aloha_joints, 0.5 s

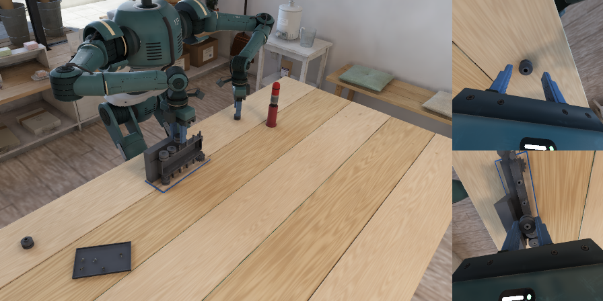R joints 95 53 -94 111 -87 89 -35, 426 -222 159, 0 0 -100, 100 4 0, 29. L joints 83 58 -104 130 -106 77 -61, 329 208 47, 0 0 -100, -71 70 0, 58. Torso joints 339. Base. Camera 1177 -890 850, -51 62 -60, 75 66 4
[1.444, 1.013, -1.815, 2.261, -1.853, 1.344, -1.068, 0.53, 1.660, 0.931, -1.641, 1.946, -1.519, 1.555, -0.603, 0.26, 0.339, 0.000, 0.000, 0.000]

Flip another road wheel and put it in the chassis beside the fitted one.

[1.445, 1.014, -1.815, 2.261, -1.852, 1.343, -1.068, 0.53, 1.653, 0.937, -1.644, 1.943, -1.527, 1.548, -0.612, 0.18, 0.339, 0.000, 0.000, 0.000]
